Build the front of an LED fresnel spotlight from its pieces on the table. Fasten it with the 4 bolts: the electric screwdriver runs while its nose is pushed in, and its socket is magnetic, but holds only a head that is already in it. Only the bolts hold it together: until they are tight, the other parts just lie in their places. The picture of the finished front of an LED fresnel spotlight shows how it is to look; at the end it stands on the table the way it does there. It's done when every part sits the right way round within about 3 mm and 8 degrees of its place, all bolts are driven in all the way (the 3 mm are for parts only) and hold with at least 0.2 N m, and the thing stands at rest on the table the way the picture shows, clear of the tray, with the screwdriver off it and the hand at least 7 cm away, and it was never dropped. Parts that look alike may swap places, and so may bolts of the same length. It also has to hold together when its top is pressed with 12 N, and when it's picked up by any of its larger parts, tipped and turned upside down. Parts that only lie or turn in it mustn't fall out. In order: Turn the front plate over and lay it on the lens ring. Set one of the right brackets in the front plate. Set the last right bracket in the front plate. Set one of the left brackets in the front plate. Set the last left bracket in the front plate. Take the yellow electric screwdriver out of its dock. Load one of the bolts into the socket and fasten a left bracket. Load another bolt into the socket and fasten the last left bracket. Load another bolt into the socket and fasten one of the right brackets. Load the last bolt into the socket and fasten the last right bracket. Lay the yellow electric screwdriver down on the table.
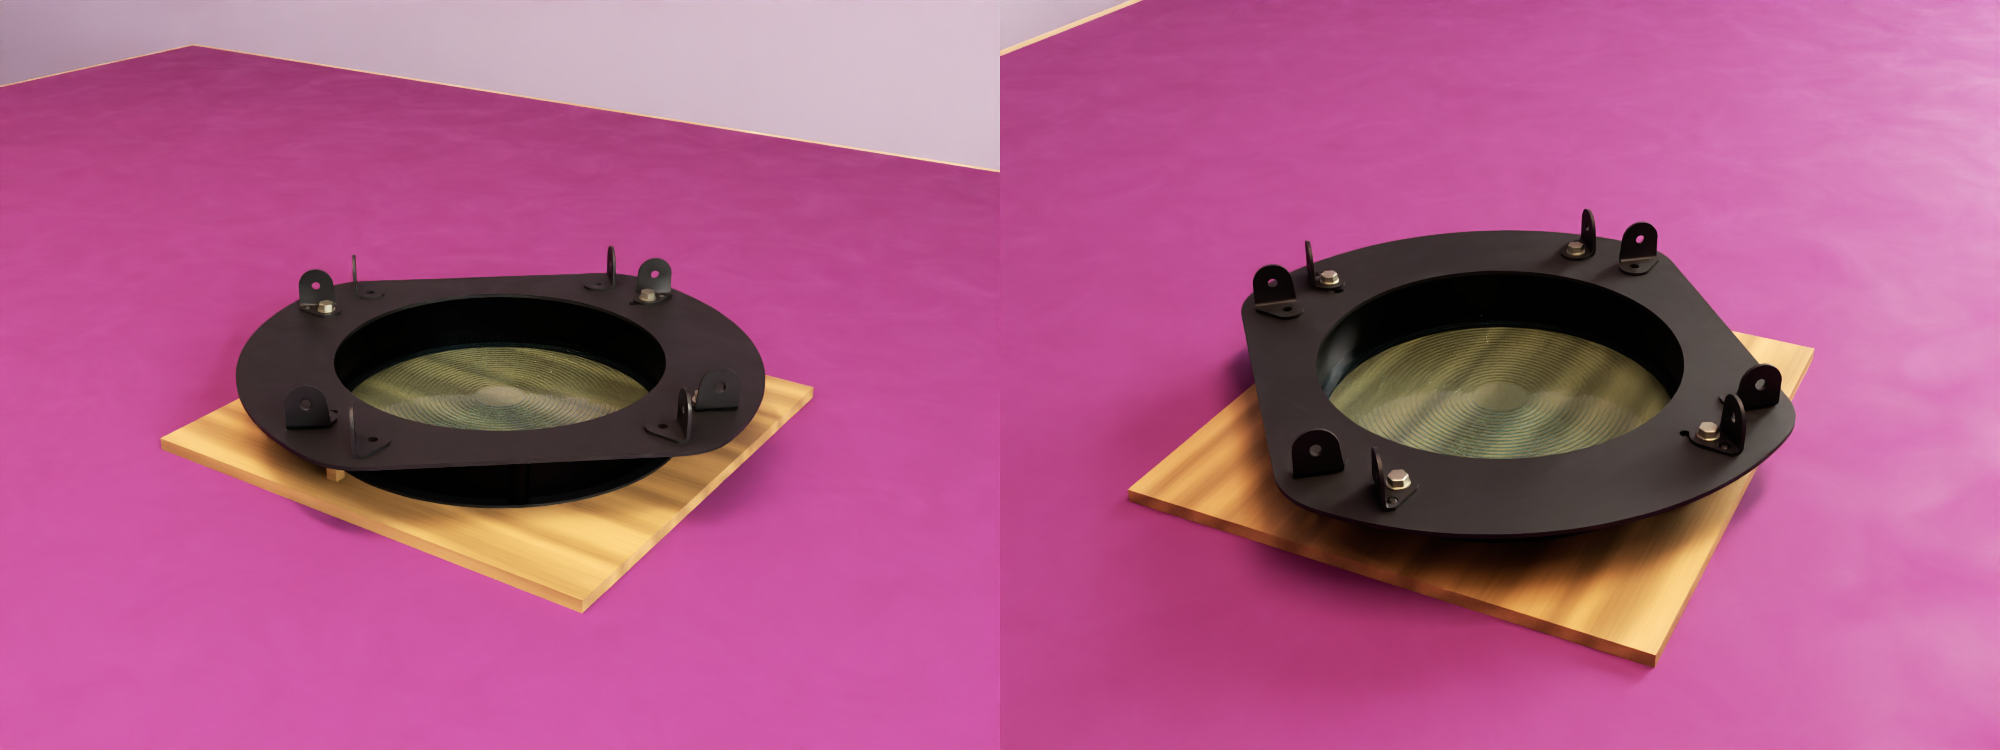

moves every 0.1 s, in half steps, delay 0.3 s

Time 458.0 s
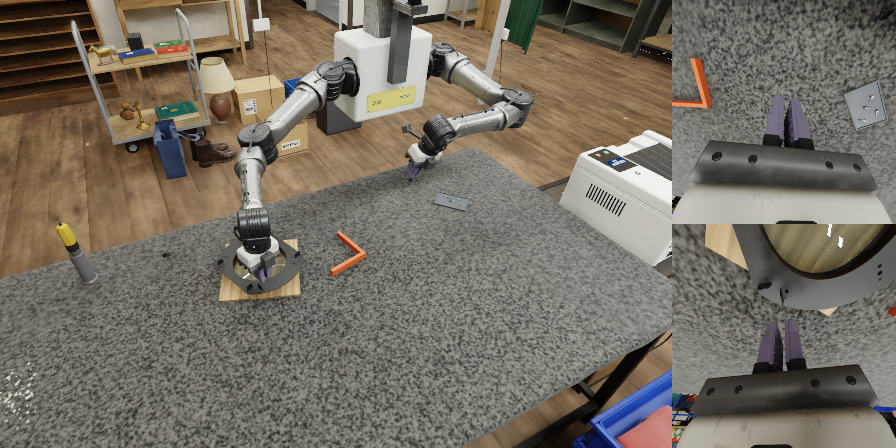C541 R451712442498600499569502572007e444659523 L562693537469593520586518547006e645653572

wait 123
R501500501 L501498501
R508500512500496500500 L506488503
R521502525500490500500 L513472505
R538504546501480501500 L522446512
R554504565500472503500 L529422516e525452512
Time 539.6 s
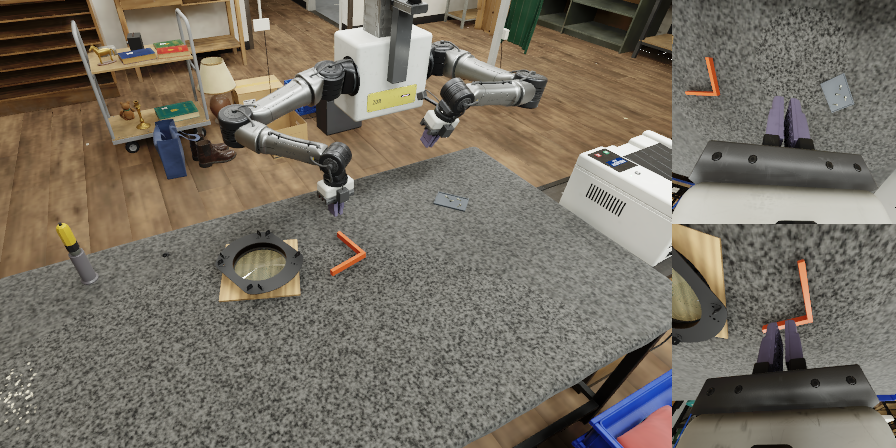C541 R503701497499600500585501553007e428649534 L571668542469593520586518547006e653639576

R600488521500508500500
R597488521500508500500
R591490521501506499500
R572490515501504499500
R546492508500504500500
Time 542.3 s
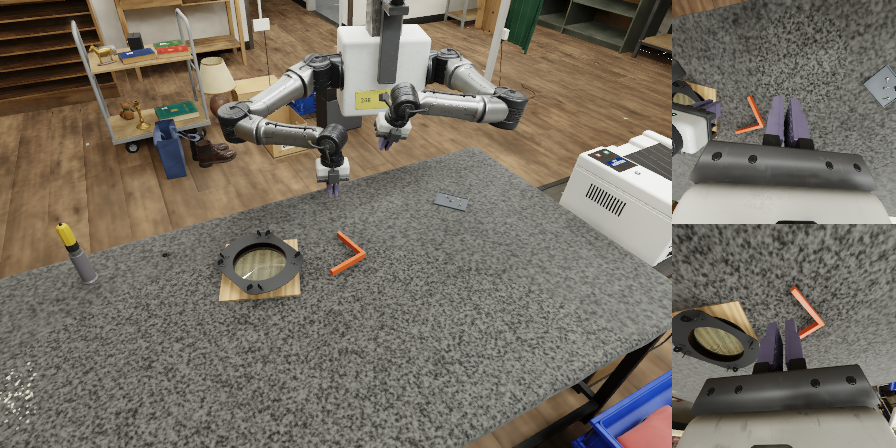C541 R498696513499600500599501511007e424654548 L537667538478593529597518515006e626639541

B500500431
B500500430
B500500435
B500500446
B500500461
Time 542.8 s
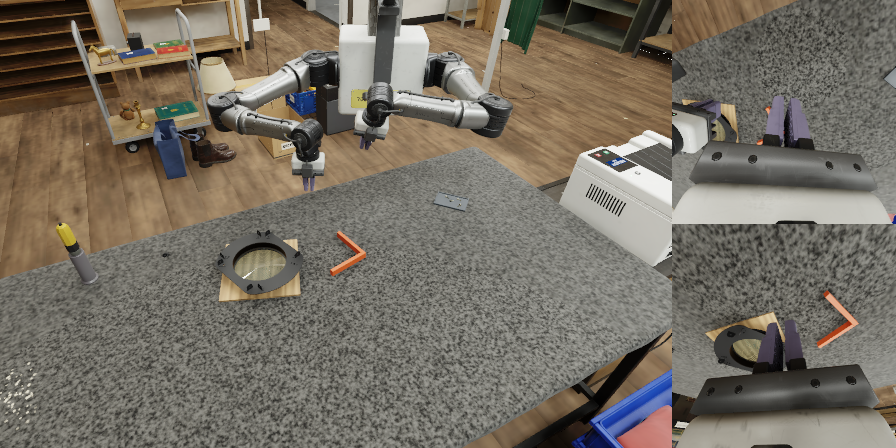C541 R477696522499600500600501493007e411654570 L520667540484593533598518498006e608639528

B500500479
B504503494
B514512500
B527522501
B537530500
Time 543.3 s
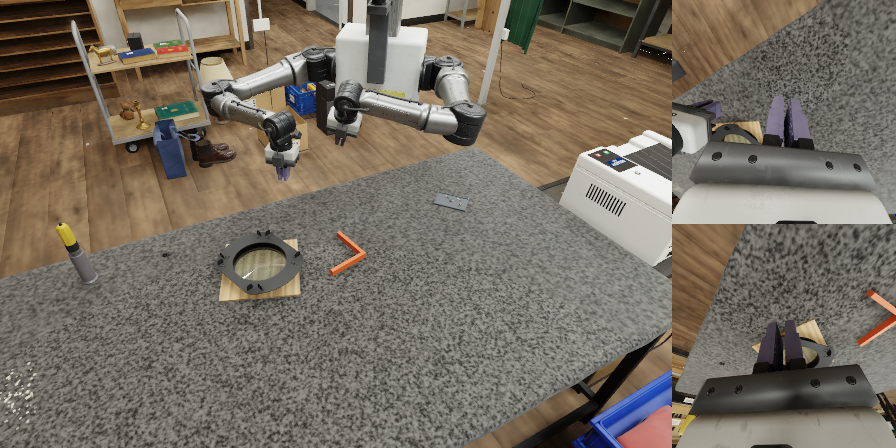C541 R459696535499600500597501476007e401654593 L504667545490593535596518481006e589639518

B540532500
B535529499
R498500504 B523520499
B511510499
B509507500
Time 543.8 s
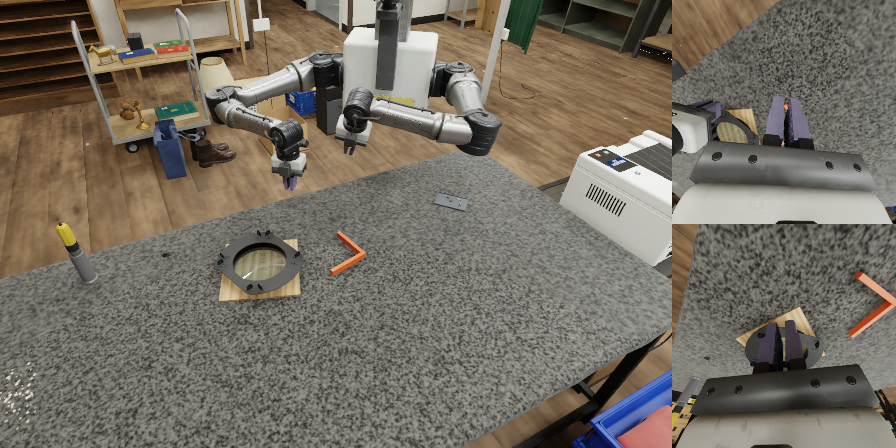C541 R467696518499600500597501477007e409654577 L512667529489593535597518481006e597639502

B518514500
B531525500
B538532501
B538532501
B530525500
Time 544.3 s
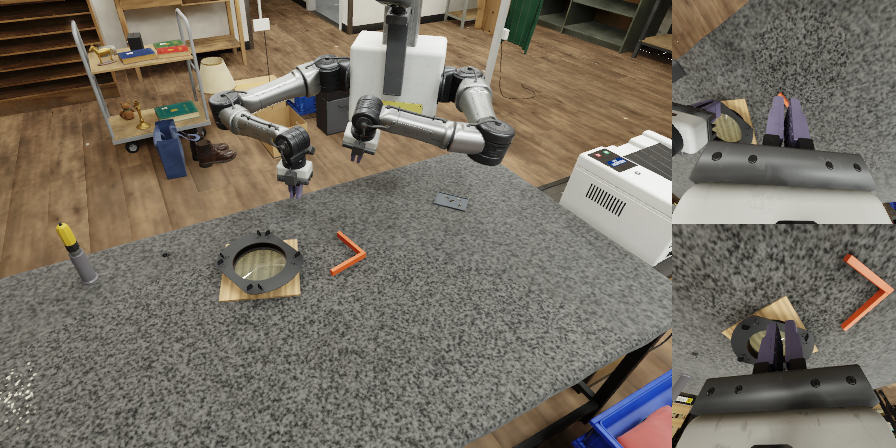C541 R471696510499600501597502476007e414653567 L516668520489593536596519481006e602639491

B517514499
hold
hold
hold
hold
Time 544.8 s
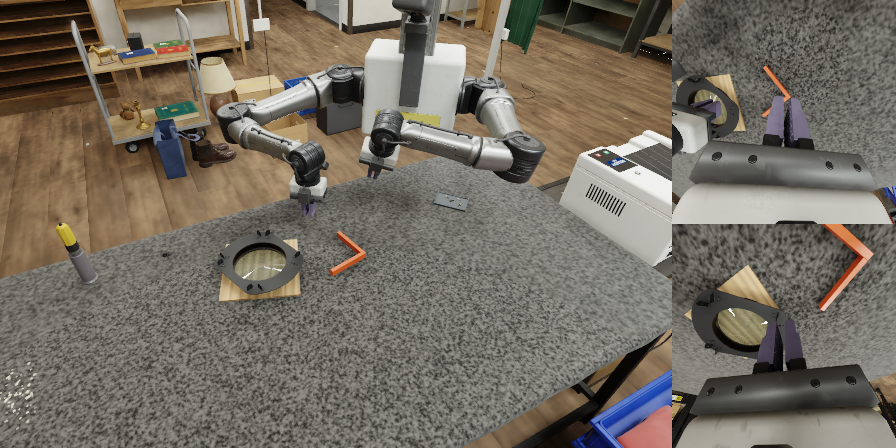C541 R481696488499600500597501476007e424653548 L527667499489593535597518481006e611639473

hold
hold
hold
hold
hold
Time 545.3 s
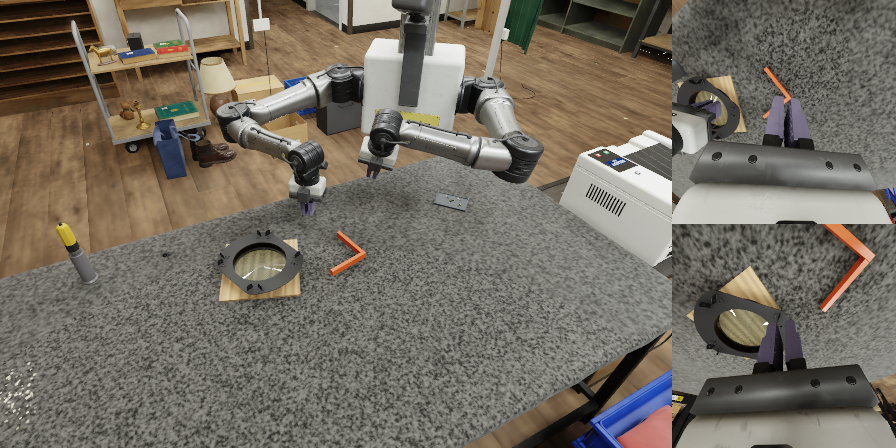C541 R481696490499600500597501476007e423653548 L526667500489593535596518481006e611639473

hold
hold
hold
hold
hold
